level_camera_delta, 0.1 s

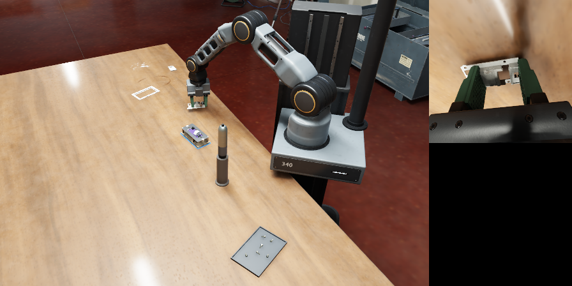R -70 905 1456, 1 100 -1, 99 -1 13, 46. Base. Camera 934, 0 61 79, 100 0 0

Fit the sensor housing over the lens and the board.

R497465485503509500497 B500500500
